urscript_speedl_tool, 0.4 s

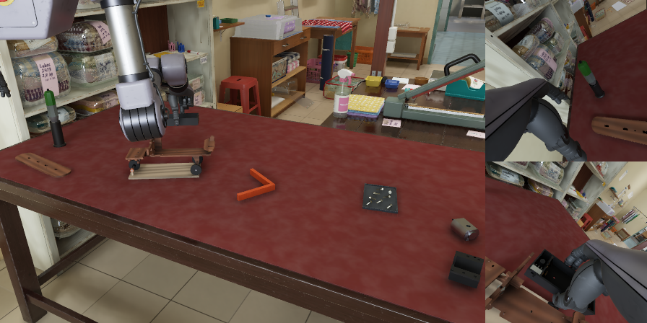R -219 457 1304, 0 100 0, -4 0 100, 45, tips 16 16 124, 23 76 126, 5 76 125, -12 43 56, -28 40 51. L -823 391 1332, 0 100 0, 5 0 -100, 96, tips 15 10 124, 25 -101 126, 5 -103 125, -11 -40 66, -27 -38 59. Base. Camera 1391, 0 43 90, 100 1 0

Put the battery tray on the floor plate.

speedl(in_tool([-0.028, -0.099, 0.077, 0.00, 0.00, 0.00]), a=5) # right
rq_move(176) # right
set_thumb([0.000, 0.000, 0.000]) # right
set_index([0.000, 0.000, 0.000]) # right
set_middle([0.000, 0.000, 0.000]) # right
set_ring([0.000, 0.000, 0.000]) # right
set_little([0.000, 0.000, 0.000]) # right
speedl(in_tool([0.000, 0.000, 0.000, 0.00, 0.00, 0.00]), a=5) # left
rq_move(0) # left
set_thumb([0.000, 0.000, 0.000]) # left
set_index([0.000, 0.000, 0.000]) # left
set_middle([0.000, 0.000, 0.000]) # left
set_ring([0.000, 0.000, 0.000]) # left
set_little([0.000, 0.000, 0.000]) # left
set_base([0.000, 0.000, 0.000])
